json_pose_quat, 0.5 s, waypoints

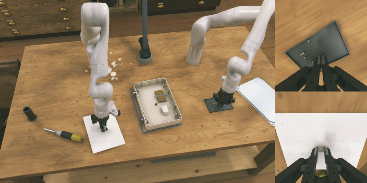R 523 -319 40, 2 -10 -99, 97 23 0, 17. L 462 374 29, 3 -2 -100, 47 88 0, 2. Camera 1148 -214 1131, -61 8 -79, 14 99 0
{"right": {"position": [0.523, -0.319, 0.040], "rotation": [0.041, 0.619, 0.783, -0.033], "gripper": 0.017}, "left": {"position": [0.462, 0.374, 0.029], "rotation": [0.018, 0.244, 0.970, -0.003], "gripper": 0.002}}

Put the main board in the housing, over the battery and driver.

{"right": {"position": [0.515, -0.293, 0.116], "rotation": [0.034, 0.627, 0.778, -0.029], "gripper": 0.000}, "left": {"position": [0.461, 0.374, 0.029], "gripper": 0.000}}
